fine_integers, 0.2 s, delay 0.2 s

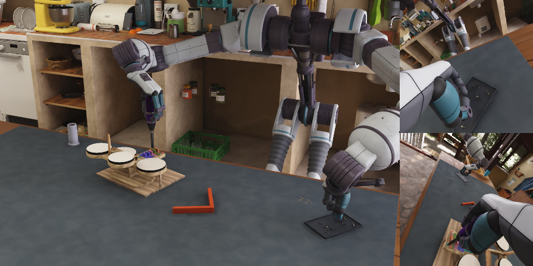R 618 -409 969, 4 2 -100, 35 94 3, 24, tips 21 36 153, 33 79 154, 9 81 154. L 731 305 788, -4 2 -100, 91 41 -3, 0, tips 24 -45 133, 27 -72 136, 9 -54 93. Base. Camera 2017 472 1547, -84 -41 -37, -44 90 0
61792,-40938,96925,5520,30577,421,2396,2113,3576,15303,3295,7889,15396,859,8133,15379,73146,30499,78818,-16831,-25980,62,0,2422,-4473,13300,2694,-7175,13551,897,-5391,9278,0,0,0

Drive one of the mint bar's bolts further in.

61744,-40737,98385,12043,28399,235,894,2168,5884,14601,3140,7265,15205,877,6812,14889,73072,30485,78880,-16836,-25984,53,0,2425,-4476,13300,2693,-7175,13546,893,-5457,9216,-14,-12,1
